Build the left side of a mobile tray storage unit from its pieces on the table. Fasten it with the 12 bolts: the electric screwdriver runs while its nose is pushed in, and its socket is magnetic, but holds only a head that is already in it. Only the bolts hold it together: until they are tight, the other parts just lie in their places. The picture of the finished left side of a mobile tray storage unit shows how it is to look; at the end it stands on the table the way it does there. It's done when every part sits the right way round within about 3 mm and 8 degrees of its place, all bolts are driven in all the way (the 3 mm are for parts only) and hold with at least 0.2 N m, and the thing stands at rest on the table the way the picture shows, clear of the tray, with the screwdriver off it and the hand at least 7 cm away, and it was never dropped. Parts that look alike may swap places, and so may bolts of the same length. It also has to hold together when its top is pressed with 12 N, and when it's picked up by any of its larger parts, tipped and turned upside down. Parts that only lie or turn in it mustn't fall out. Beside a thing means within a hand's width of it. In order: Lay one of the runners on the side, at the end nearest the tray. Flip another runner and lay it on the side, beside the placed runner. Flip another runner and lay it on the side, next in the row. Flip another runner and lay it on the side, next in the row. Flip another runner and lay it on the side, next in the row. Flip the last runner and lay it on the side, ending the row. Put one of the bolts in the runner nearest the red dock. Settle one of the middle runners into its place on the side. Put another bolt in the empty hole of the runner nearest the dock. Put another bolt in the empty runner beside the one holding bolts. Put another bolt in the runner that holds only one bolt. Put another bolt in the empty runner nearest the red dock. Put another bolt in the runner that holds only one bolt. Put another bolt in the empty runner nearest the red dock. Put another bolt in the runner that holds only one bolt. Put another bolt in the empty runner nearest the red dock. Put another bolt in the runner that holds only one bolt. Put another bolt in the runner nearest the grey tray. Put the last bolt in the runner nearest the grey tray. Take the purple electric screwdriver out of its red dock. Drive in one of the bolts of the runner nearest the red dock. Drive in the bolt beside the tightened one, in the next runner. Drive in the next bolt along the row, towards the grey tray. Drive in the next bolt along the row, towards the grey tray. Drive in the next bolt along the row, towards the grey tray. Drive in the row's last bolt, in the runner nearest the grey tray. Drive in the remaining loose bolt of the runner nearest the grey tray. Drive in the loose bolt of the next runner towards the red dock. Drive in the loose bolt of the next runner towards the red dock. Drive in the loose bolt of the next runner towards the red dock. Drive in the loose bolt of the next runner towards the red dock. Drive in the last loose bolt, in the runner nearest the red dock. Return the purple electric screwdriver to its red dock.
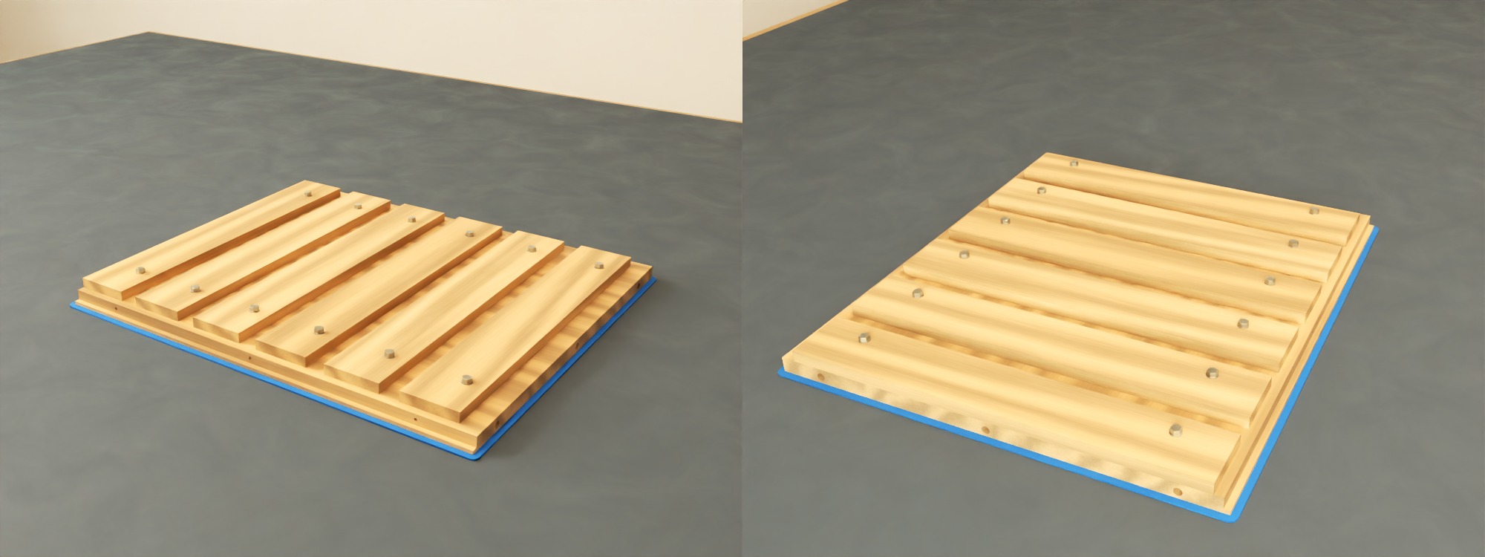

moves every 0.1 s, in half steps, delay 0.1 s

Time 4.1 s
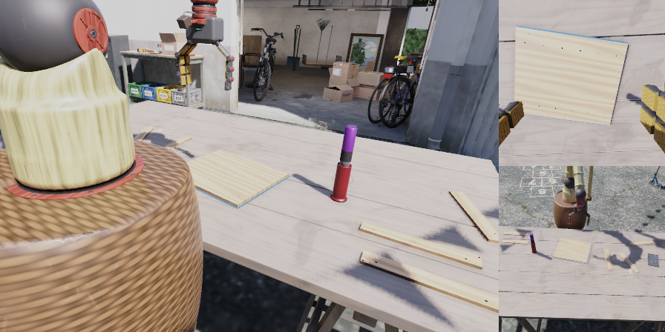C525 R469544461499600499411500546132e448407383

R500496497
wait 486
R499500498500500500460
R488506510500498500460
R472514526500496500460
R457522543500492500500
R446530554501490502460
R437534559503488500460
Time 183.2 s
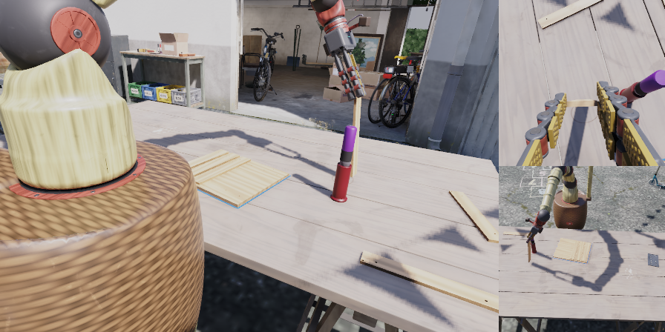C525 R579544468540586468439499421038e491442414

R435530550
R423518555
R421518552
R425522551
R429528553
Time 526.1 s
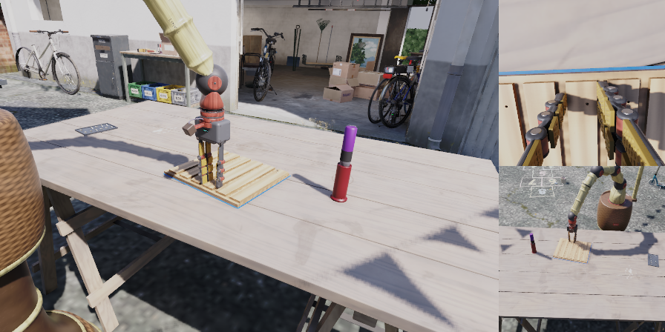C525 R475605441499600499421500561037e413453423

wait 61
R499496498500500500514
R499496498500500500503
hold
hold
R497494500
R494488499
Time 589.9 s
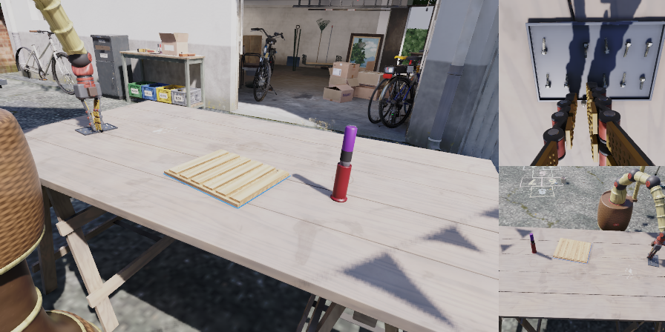C525 R336607560510599492560500580012e328460494

R502502499
hold
R503500497
R503500497
hold
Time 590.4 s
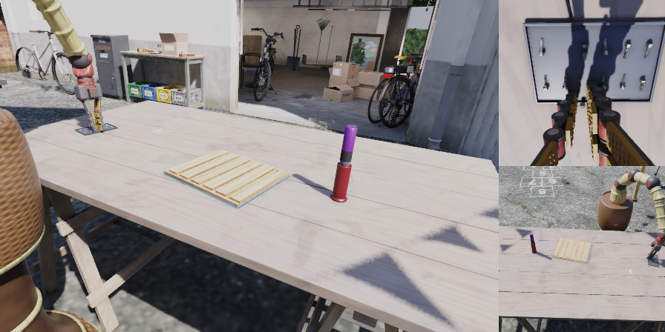C525 R336608561510599492560500580012e328461495

hold
hold
hold
hold
hold
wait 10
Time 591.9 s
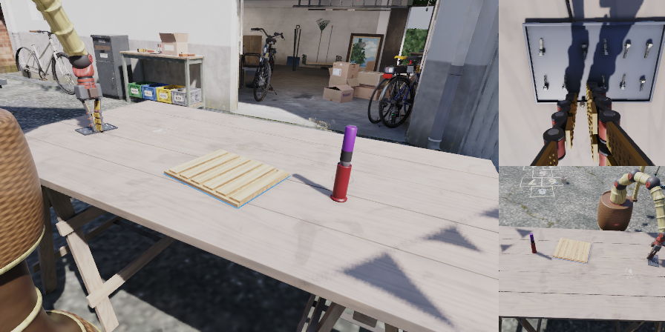C525 R336608561510599492560500580012e328462495

hold
hold
R502500496500500500497
hold
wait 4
R500494497502500499495
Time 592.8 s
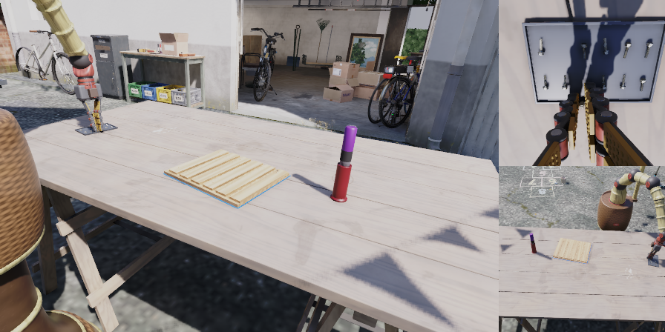C525 R336608561510599492561500580007e328462495

hold
R500500497
hold
hold
hold
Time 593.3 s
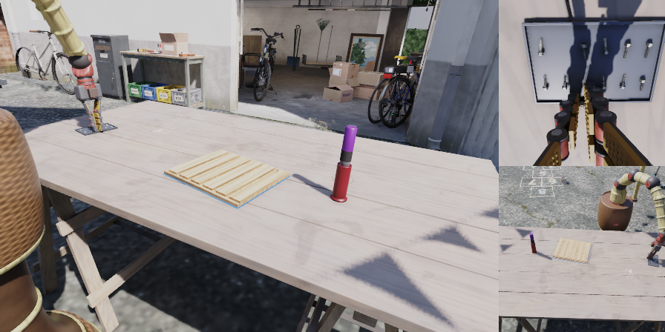C525 R336608561511599493561499580006e328462495

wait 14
R502490496
R505478496
R512460490
R521448478
R538442464
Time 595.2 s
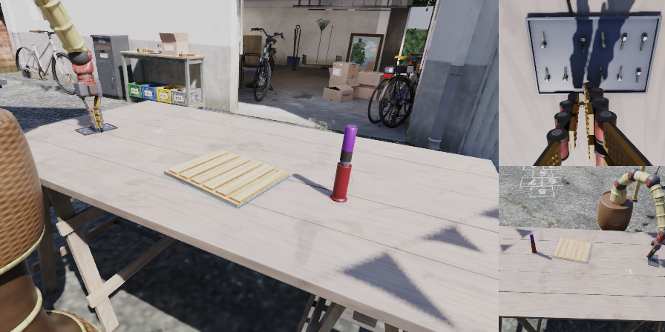C525 R337604560511599493561499580006e328458493

R553440451500502503500
R566452438501506504500
R574470429505512506500
R577484427506516508500
R575490428509516508500
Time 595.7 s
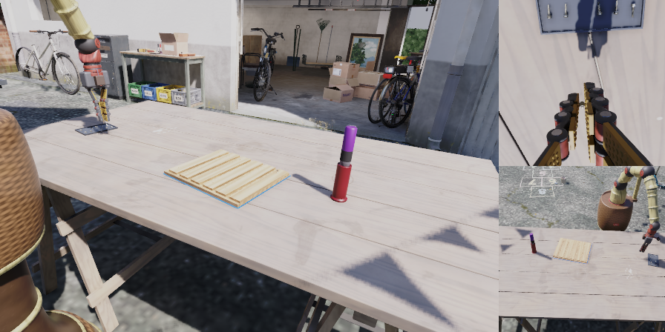C525 R354592545506600496565499576006e338444482

R574494426509516508500
R576496425511518507500
R578496428511518507500
R580498427511518507500
R580496427511518507500
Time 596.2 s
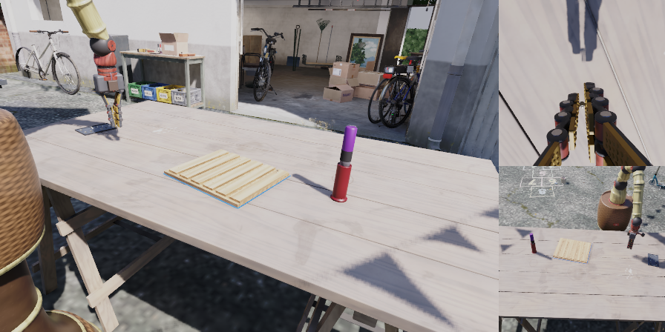C525 R372591528500600505575497566006e352435469

R577496424511518507500
R579494425512518505500
R580496430512518505500
R578498431512518505500
R577498430511518504500
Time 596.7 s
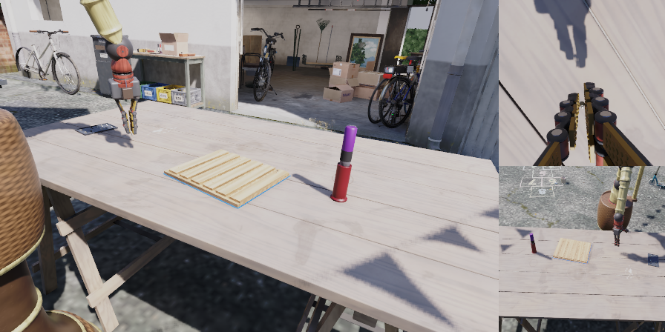C525 R393591509495598517586496552006e367432455

R574496429513518503500
R572496430513518503500
R572496430513518503500
R572496430513518503500
R574498429513518503500
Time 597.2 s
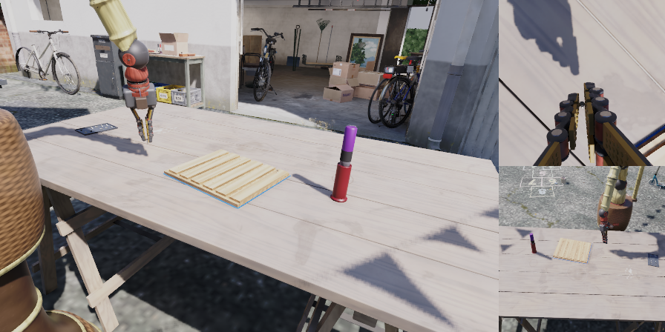C525 R415591489494595531594495535006e377434438

R574500424511518501500
R575500421513518500500
R573498425513518500500
R571496426513520500500
R571496429513520500500
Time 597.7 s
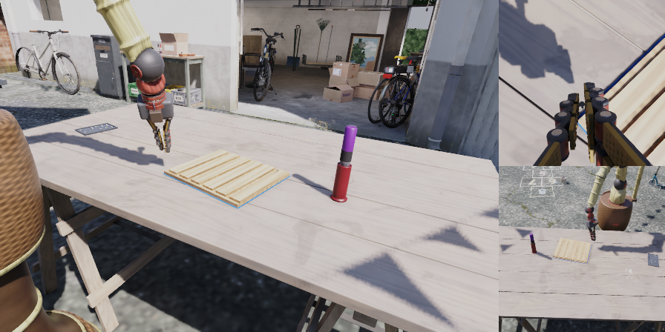C525 R434591471498591542598493520006e386438422

R572496430513518500500
R575494434513518500500
R575496434514520499500
R572498430513520497500
R570500427513520497500
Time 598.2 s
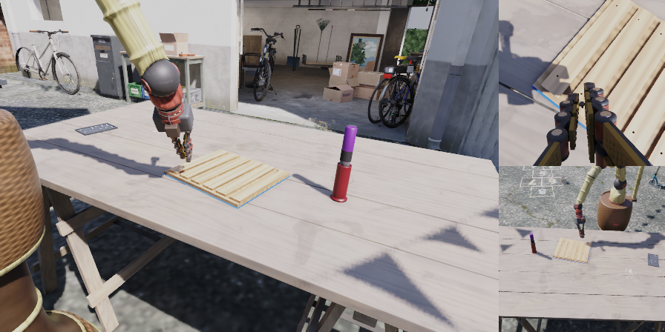C525 R456591451506584554600493500006e394444408

R568500429513520497500
R563504435510516497500
R555508444507512496500
R549514452506508498500
R541518456
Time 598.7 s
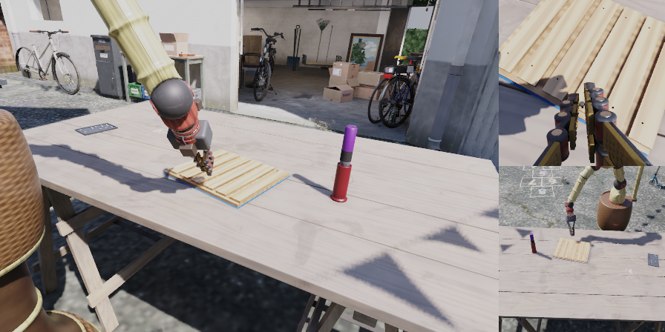C525 R472592435515578560599492486006e402452395

R534520462
R527518473499502498500
R517510483
hold
hold
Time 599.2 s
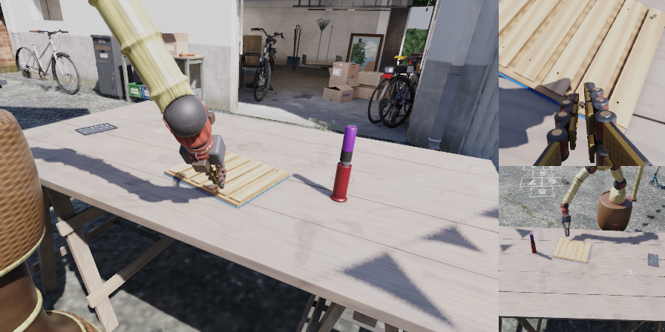C525 R481598426517577561598492484006e408459390

hold
hold
hold
hold
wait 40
R507498499501500502500
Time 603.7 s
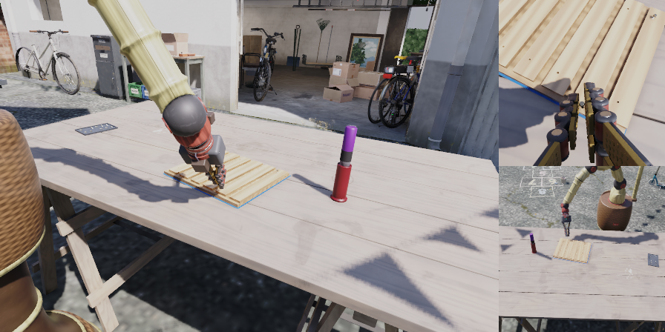C525 R481598426517578561598491484006e408459390

R523498499503500503500
R536498499501500504500
R543498496501502504500
R543498499502502506500
R541500500501502504500
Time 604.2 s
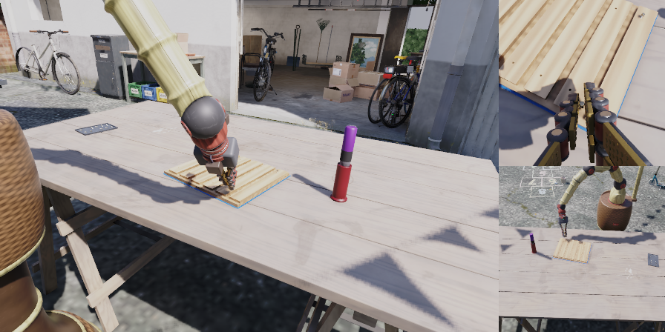C525 R488598426514577562598495483006e413462390

R531502500500500503500
R517506499501500502500
R507506499
R502504499
hold
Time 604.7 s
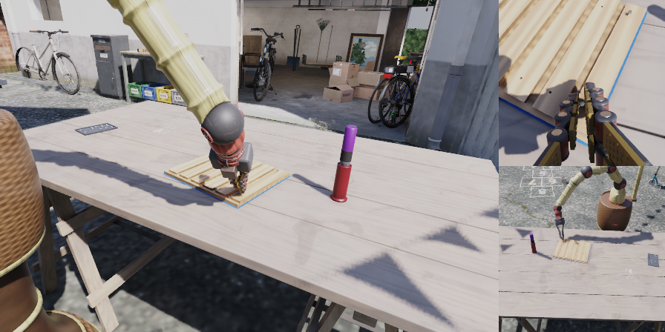C525 R496600426512577562599499483006e418468390

hold
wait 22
R496496501
hold
R497498503
R498500501
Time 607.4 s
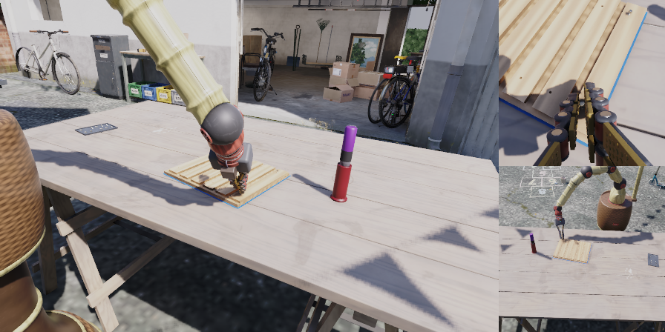C525 R495601427512577562599498483006e418468390

hold
R497498500
hold
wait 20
R497498497
hold
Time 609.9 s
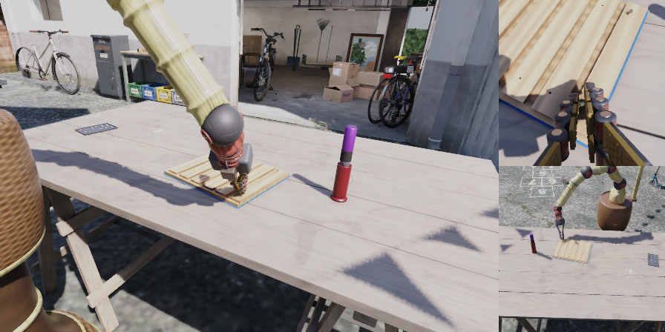C525 R496601427512577562599498483006e418469390

R496498498
R497500500
R497500500
R497500500
hold
